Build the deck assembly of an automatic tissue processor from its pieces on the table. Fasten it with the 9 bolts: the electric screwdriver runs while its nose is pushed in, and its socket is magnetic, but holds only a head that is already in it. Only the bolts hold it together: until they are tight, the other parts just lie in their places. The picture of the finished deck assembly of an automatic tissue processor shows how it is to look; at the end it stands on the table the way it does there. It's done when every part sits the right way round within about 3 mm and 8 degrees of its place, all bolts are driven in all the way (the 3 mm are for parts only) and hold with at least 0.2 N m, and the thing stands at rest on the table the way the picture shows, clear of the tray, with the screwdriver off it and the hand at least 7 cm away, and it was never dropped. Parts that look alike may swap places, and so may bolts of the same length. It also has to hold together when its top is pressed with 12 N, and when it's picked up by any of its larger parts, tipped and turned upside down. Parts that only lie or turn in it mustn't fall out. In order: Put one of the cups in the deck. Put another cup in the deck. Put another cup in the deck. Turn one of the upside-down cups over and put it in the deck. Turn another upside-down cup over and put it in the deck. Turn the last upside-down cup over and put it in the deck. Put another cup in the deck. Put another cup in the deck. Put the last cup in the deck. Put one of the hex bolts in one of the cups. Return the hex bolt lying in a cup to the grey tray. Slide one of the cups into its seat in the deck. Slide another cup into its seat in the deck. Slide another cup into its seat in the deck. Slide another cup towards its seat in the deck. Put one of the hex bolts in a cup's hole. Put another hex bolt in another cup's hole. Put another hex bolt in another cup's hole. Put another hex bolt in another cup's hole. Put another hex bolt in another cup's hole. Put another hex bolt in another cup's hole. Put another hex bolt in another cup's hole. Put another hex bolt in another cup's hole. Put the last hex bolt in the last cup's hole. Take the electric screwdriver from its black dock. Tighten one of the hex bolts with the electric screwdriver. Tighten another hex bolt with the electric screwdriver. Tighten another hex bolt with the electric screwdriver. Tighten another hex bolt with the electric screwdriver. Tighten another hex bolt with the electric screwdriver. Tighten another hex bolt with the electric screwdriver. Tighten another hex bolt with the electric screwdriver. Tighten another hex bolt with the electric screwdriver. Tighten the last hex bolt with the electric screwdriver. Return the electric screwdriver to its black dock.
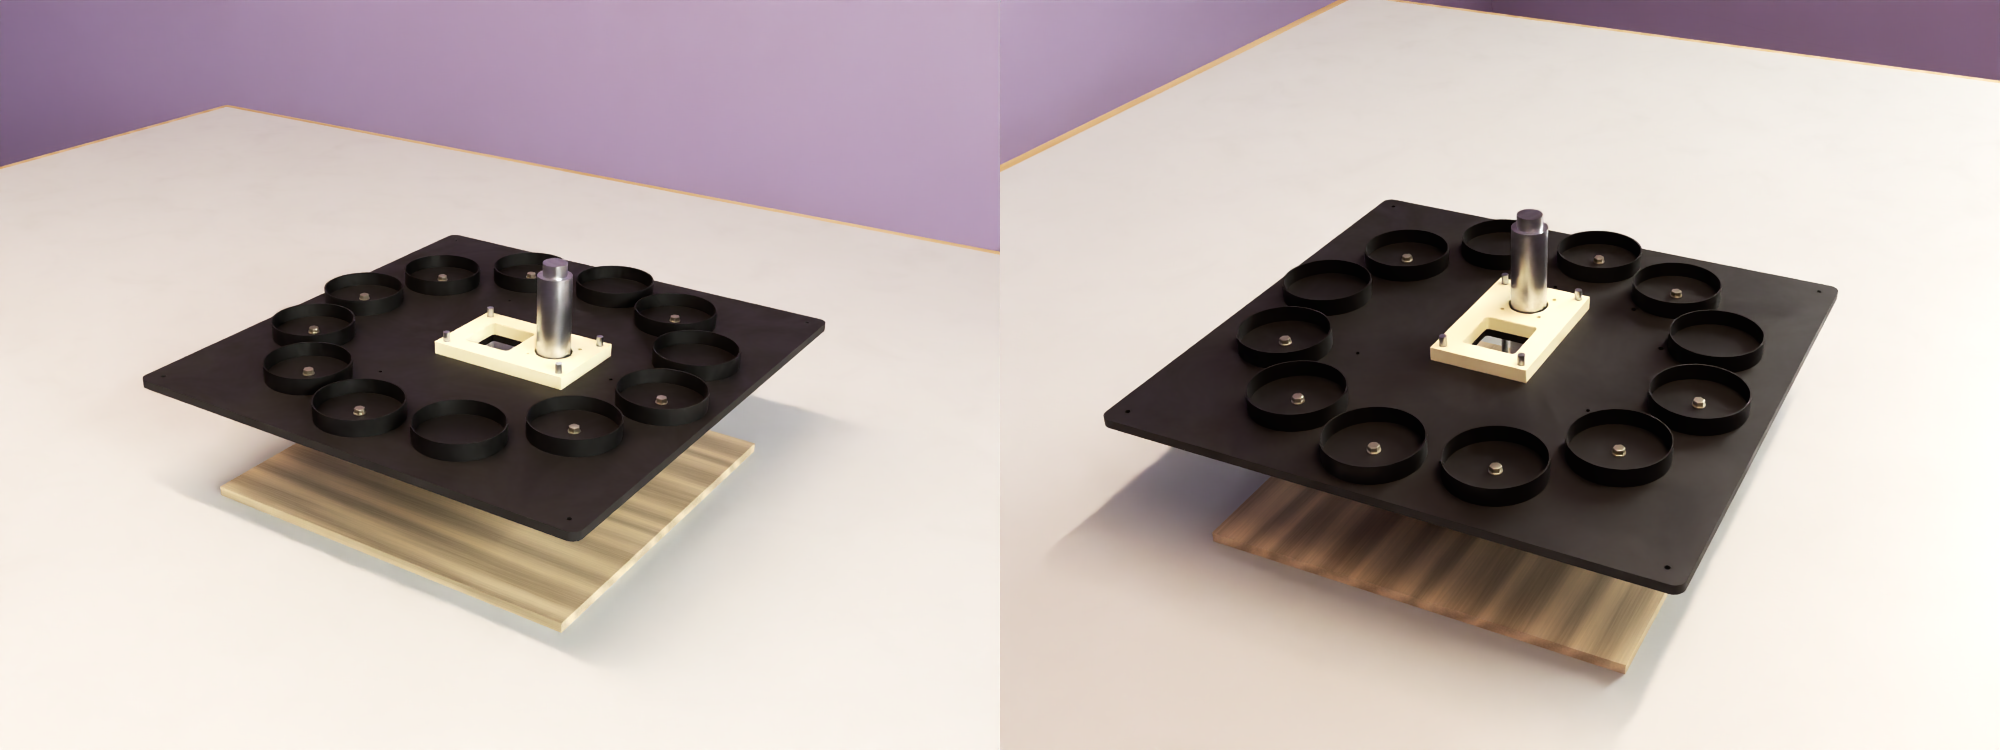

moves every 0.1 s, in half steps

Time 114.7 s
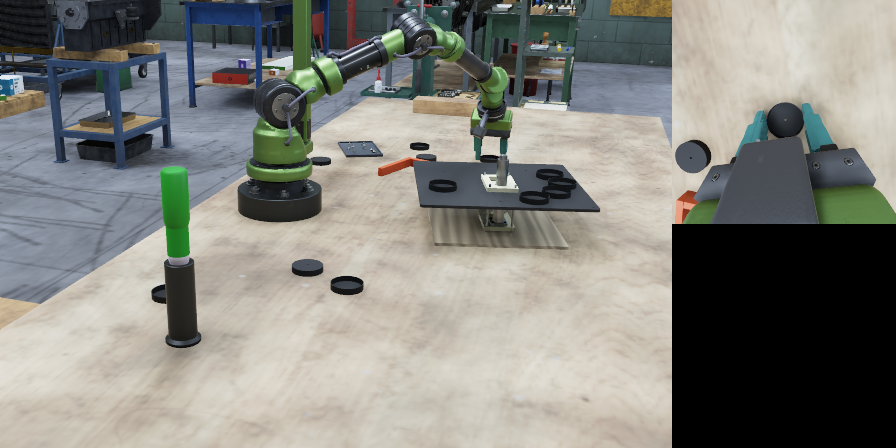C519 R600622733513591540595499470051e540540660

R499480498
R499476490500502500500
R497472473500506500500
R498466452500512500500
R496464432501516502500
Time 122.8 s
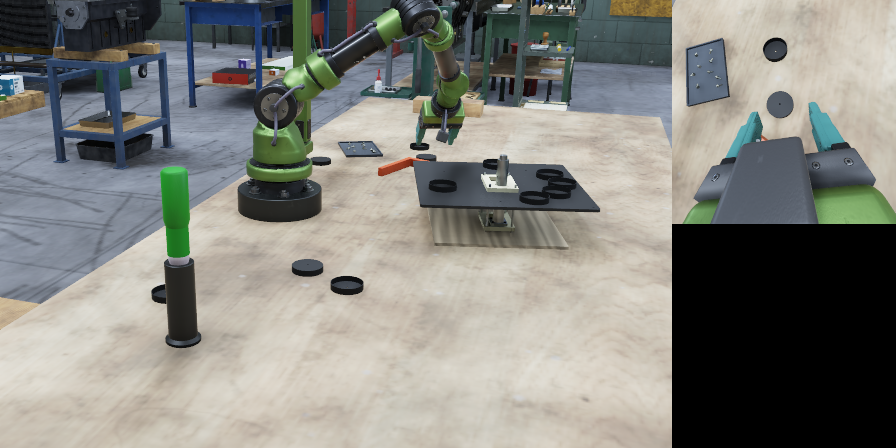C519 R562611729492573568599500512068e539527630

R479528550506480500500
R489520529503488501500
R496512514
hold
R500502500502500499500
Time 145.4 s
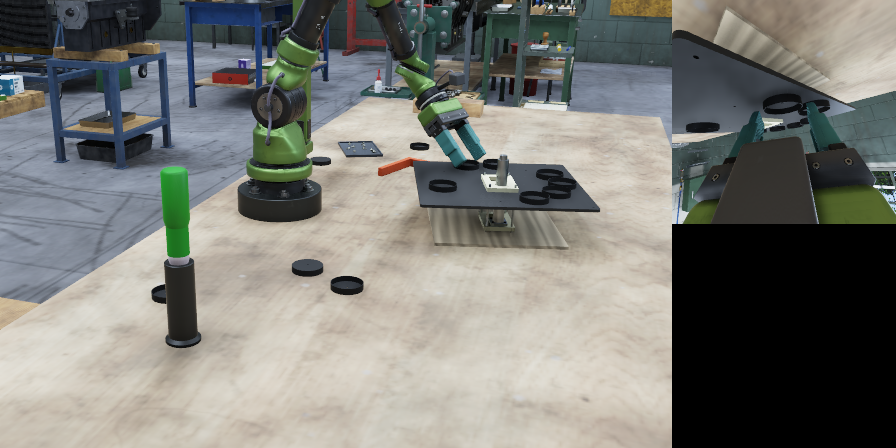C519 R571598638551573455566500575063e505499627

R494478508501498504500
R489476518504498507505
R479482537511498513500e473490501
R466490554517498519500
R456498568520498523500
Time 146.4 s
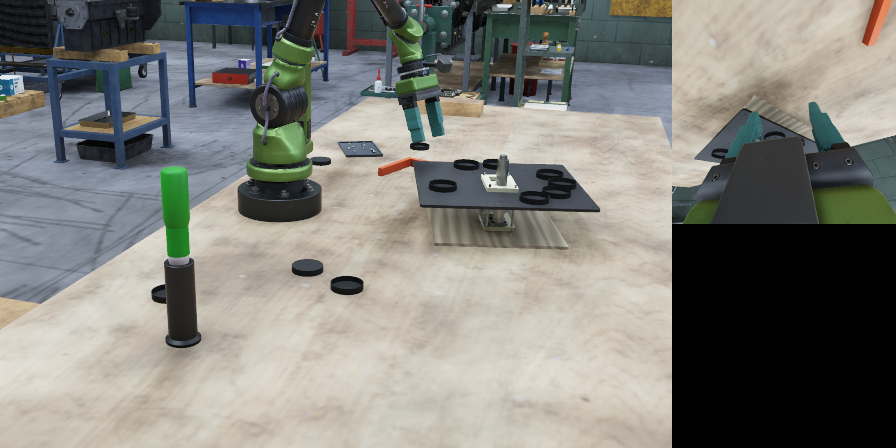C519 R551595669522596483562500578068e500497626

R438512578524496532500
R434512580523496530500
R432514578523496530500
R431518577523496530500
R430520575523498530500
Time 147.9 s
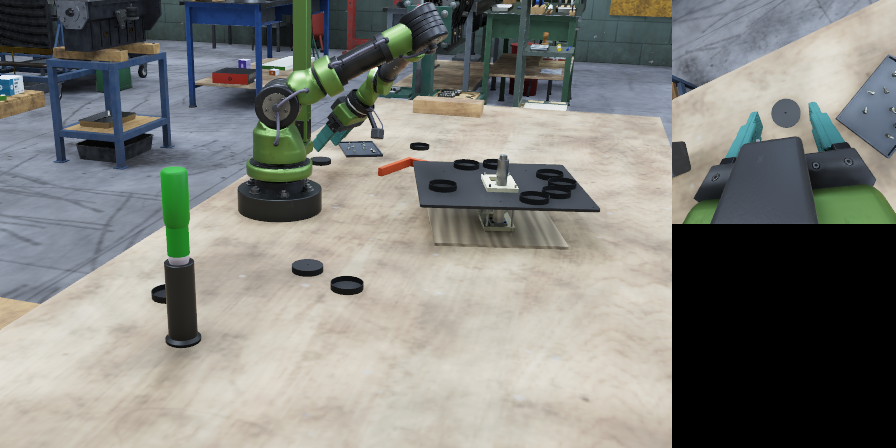C519 R494613724443574536554500584068e544535636

R482516510506500506500
R492510503
hold
hold
hold
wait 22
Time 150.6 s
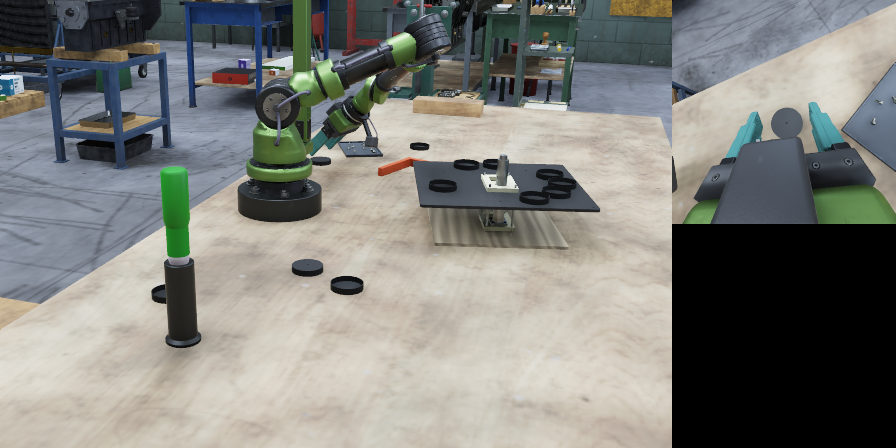C519 R491615725441571538554499584068e545538637

R500506500
R500518500
R498524501
R498522501
R500516500
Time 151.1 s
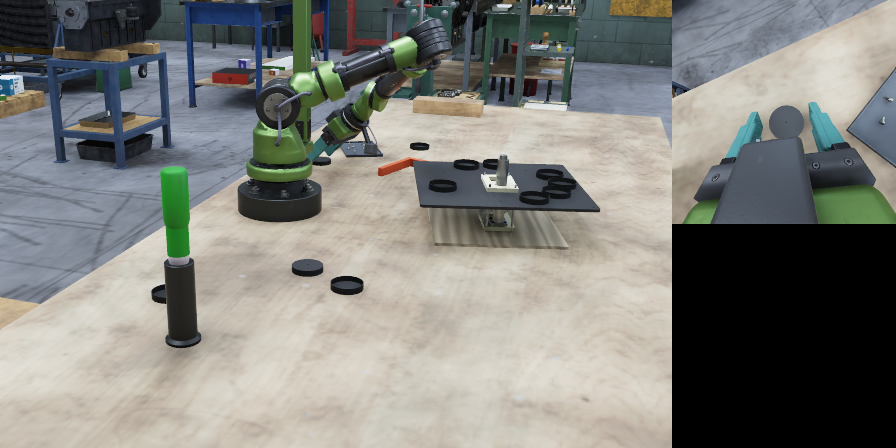C519 R491620725441571538554499584068e546541638

R501510502
R500508500
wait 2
R500500500500500500460
R500500500500500500460
R500500500500500500460
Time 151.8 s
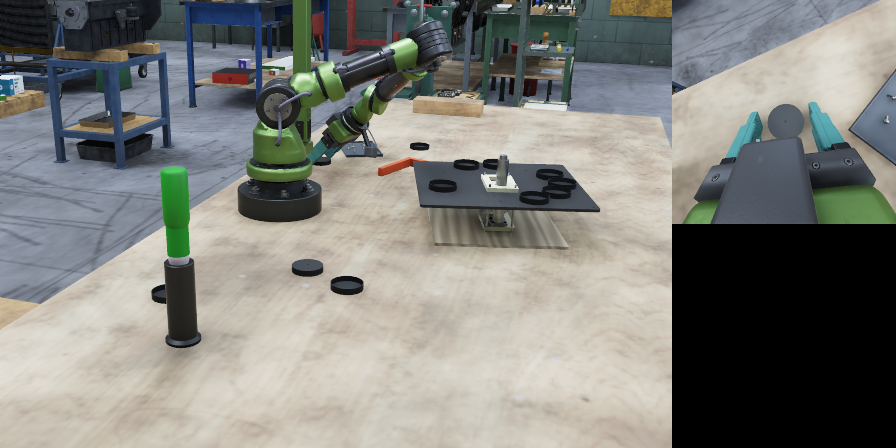C519 R491621725441571538554499584068e546542639

hold
R500500500500500500460
R500500500500500500490
R500500500500500500490
R500500500500500500490
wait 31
R500496500
R498494501
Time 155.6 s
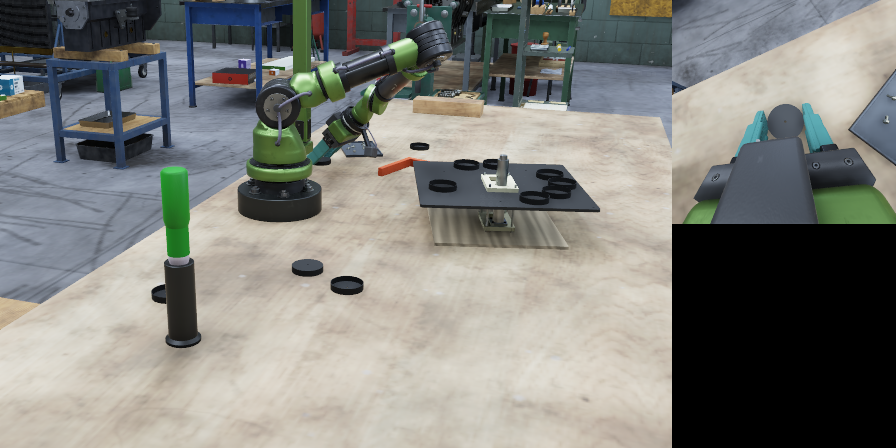C519 R491621725441571538554499584051e546542639

R500488500
R502480499
R509472497497498497500
R519466494492498490500
R535462486487500479500
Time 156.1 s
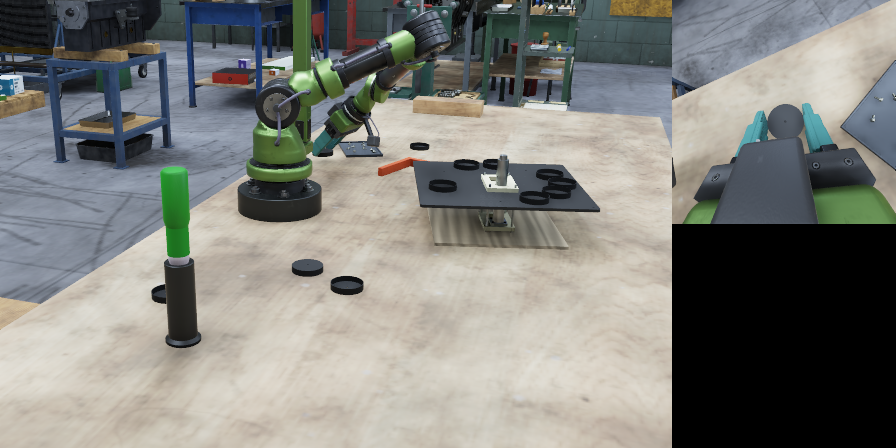C519 R493615724443574536553500585051e544536637

R552460480481500469500
R567462473474500460500
R574466468469500453500
R579476465468500450500
R582486461468500450500
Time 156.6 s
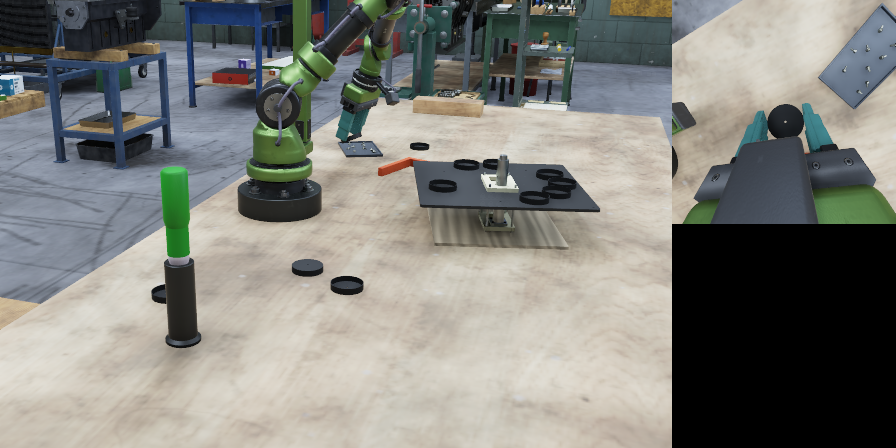C519 R512605716477596515553500584051e525512640

R583494459468500450500
R583500459467500448500
R580508456467500448500
R579514454467500448500
R577524454468500450500e494512551
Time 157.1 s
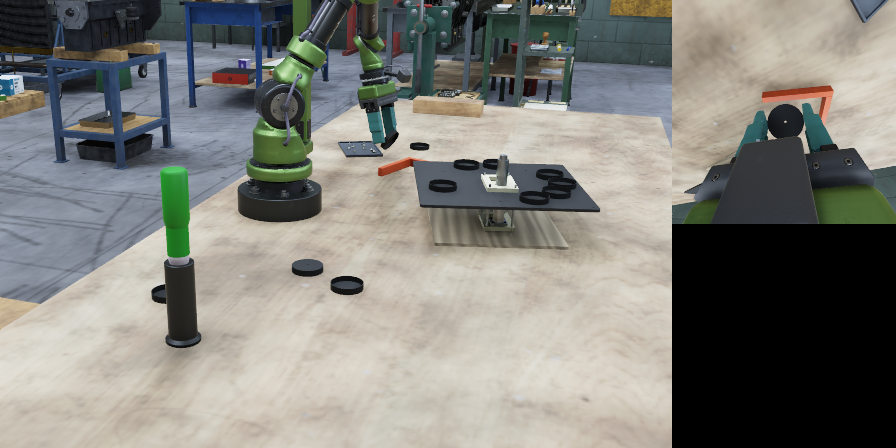C519 R532605706520597488554500584051e512505651

R576532455468500450500
R570542457471500453500
R560548460473500458500
R545544470481500470500
R528534482487498481500e524536532
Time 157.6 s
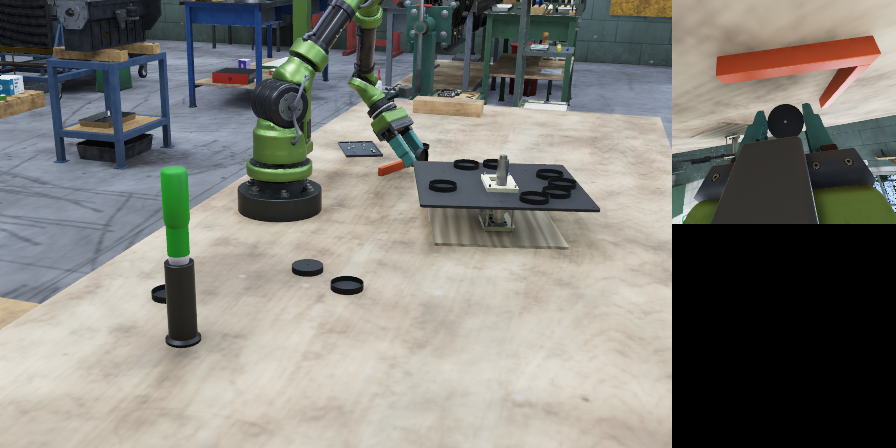C519 R551615694558573463554500584051e515513666

R513526489492498490500
R503516497e518518504
R499508498
R499506498
hold
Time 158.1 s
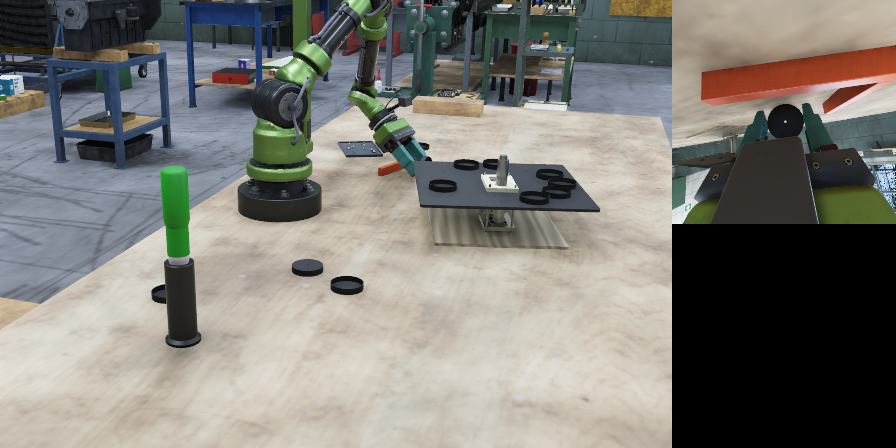C519 R553619693561569461553500585051e519518668

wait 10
R500500500500500500527
hold
hold
hold
hold
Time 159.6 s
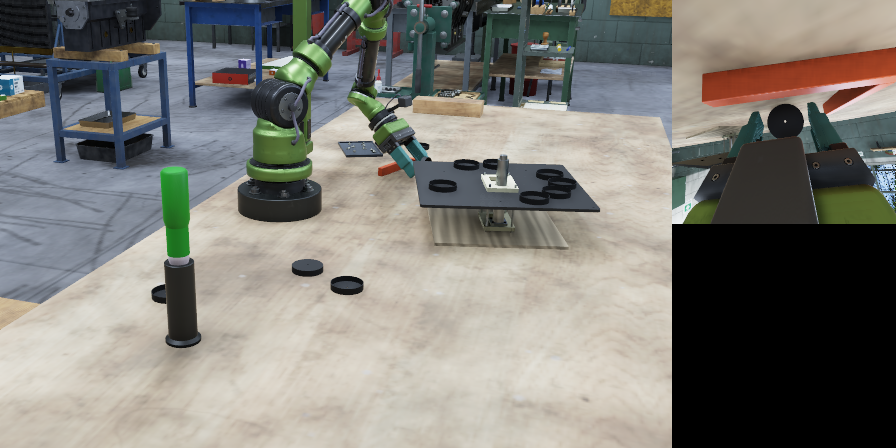C519 R553620693561569461553500585072e519518668

hold
hold
hold
R500500500501500502500
R500500500504500507500
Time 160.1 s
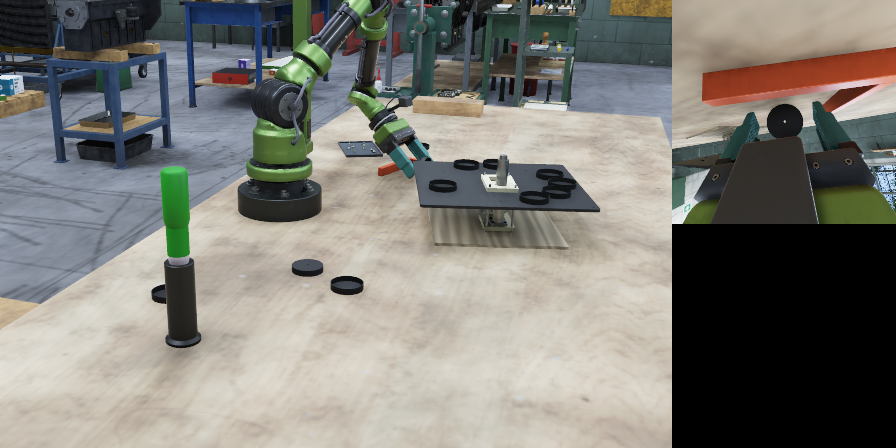C519 R553620693561570462553500585078e519518668

R502502499509500514500
R502502499513500521500
R501502497519500530500
R503500497524500538500
R505500496528500543500
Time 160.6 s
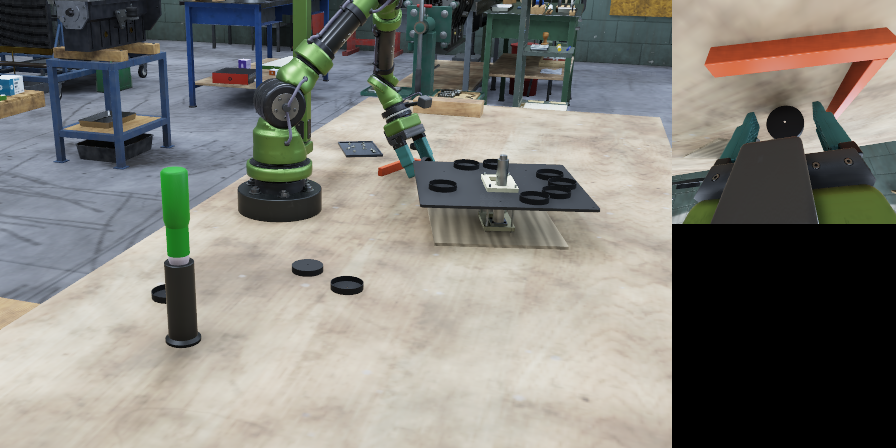C519 R553620692539589476553500585078e523513655

R504500499529500547500
R504500499529500547500e537516411
R506500498531500547500
R506500498531500547500
R504500499531500547500
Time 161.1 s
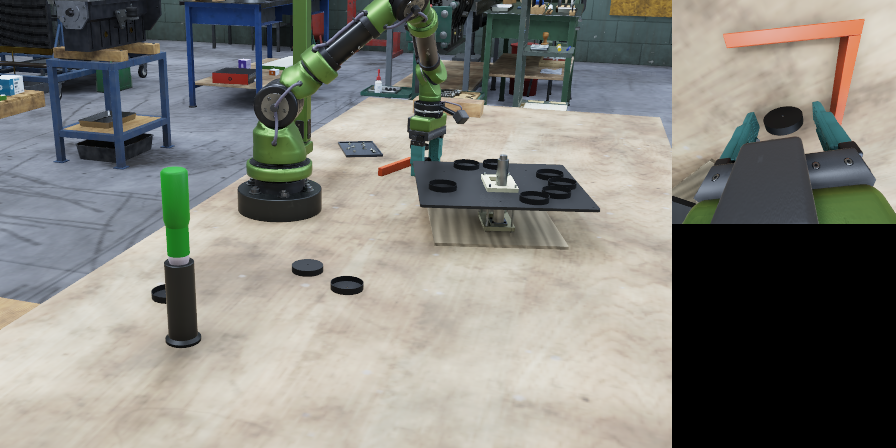C519 R555620692495600503553500585078e532519631

R503500497529500547500
R503500497529500547500
R503500497530500545500
R503502497530498545500
R502502499526498540500
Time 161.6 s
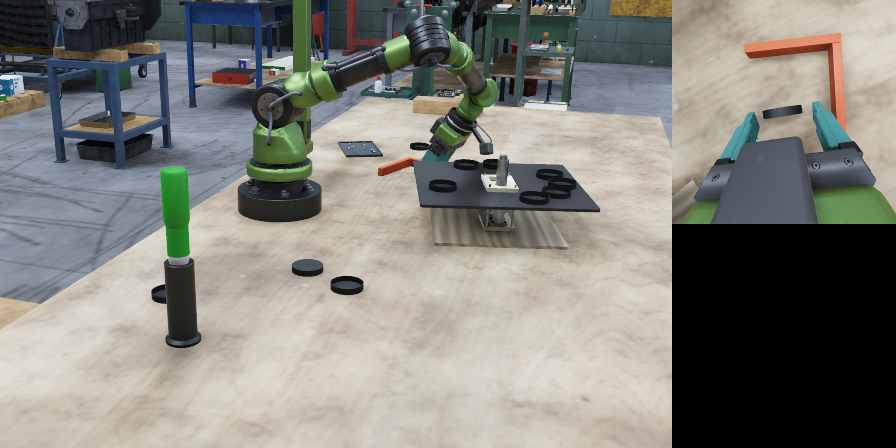C519 R555620691454584530553499585078e543538615

R502502499520500533500
R502500499515500525500
R501500497510500518500
R500500500505500509460
R500502500501500504460
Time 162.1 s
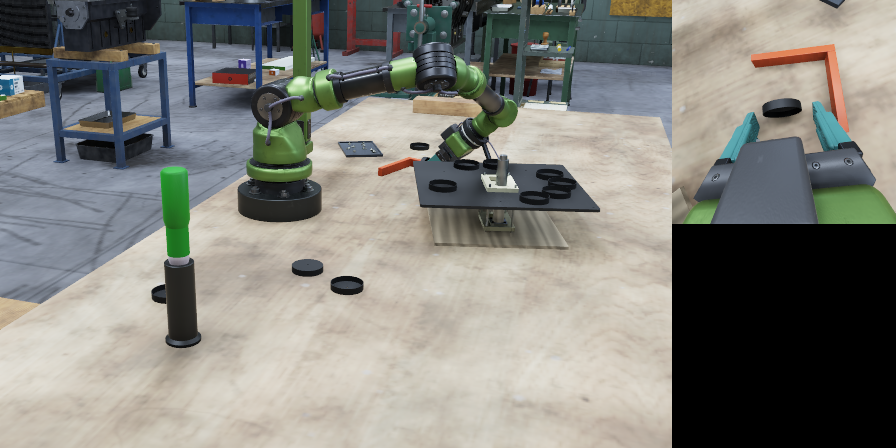C519 R556620691440571538553500585078e546549612

R500500500500500500460
hold
R500500500500500500460
R500500500500500500460
R500500500500500500490
R500500500500500500490
R502500499500500500490
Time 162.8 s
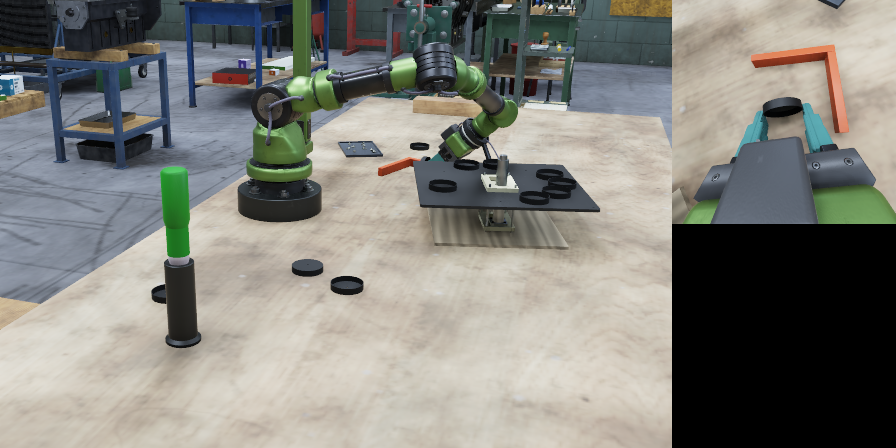C519 R556620691440571538553500585051e546549612

hold
hold
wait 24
R500498500
R500492500e499502496
R500486500
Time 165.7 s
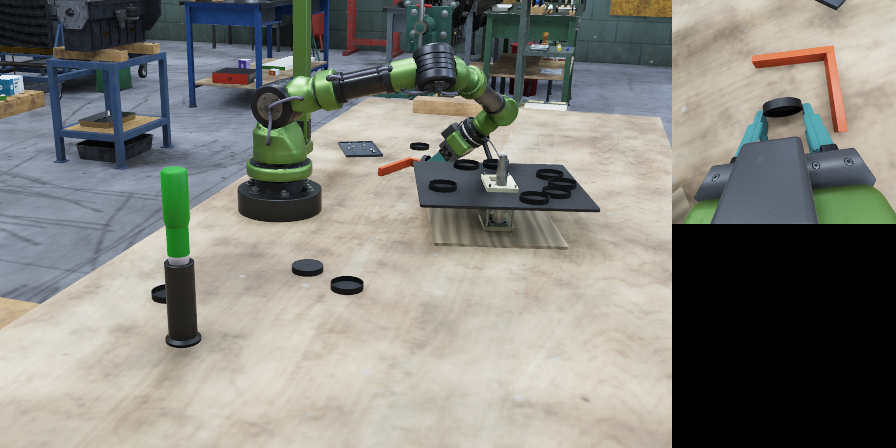C519 R556619691440571538553500585051e546549612

R501482496499500498500
R501476491496504495500
R502468482492508490500
R503458465487514481500
R506452449480522473500
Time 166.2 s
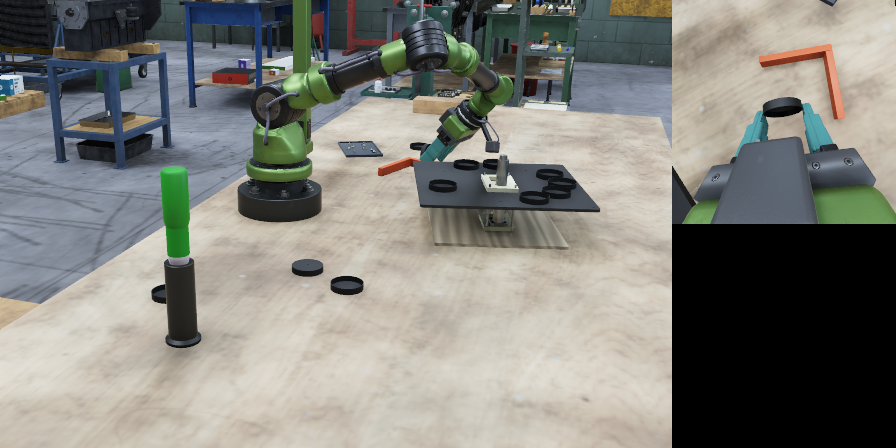C519 R556611686449578537559500581051e541539607

R506450437472528467500
R504450431467530465500
R501456430463532466500
R501462430460532469500
R503468429458532470500
